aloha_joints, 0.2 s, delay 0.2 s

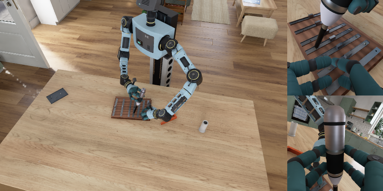R joints 22 -6 -51 78 94 -28 -14, 421 271 161, 18 98 3, 89 -17 42, 26, tips 19 -21 130, 19 21 131, -19 21 131, -19 -21 131. L joints 58 76 -89 81 149 -65 -21, 428 318 55, 7 -82 -57, -100 -8 0, 0, tips 1 -1 132, 19 -13 105, -19 -13 106, -19 13 106. Torso joints 663. Base. Camera 955 875 1166, -44 -46 -77, -72 69 -1
[1.005, 1.323, -1.548, 1.413, 2.604, -1.128, -0.371, 0.00, 0.001, -0.001, 0.132, 0.019, -0.013, 0.105, -0.019, -0.013, 0.106, -0.019, 0.013, 0.106, 0.381, -0.109, -0.899, 1.368, 1.645, -0.483, -0.241, 0.23, 0.019, -0.021, 0.130, 0.019, 0.021, 0.131, -0.019, 0.021, 0.131, -0.019, -0.021, 0.131, 0.663, 0.000, 0.000, 0.000]

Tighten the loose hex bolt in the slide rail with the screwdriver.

[1.004, 1.324, -1.548, 1.414, 2.604, -1.127, -0.371, 0.00, 0.001, -0.001, 0.131, 0.019, -0.013, 0.105, -0.019, -0.013, 0.106, -0.019, 0.013, 0.106, 0.401, -0.086, -0.925, 1.420, 1.595, -0.467, -0.145, 0.10, 0.019, -0.002, 0.123, 0.018, -0.012, 0.114, -0.020, -0.012, 0.113, -0.020, 0.011, 0.115, 0.664, 0.000, 0.000, 0.000]
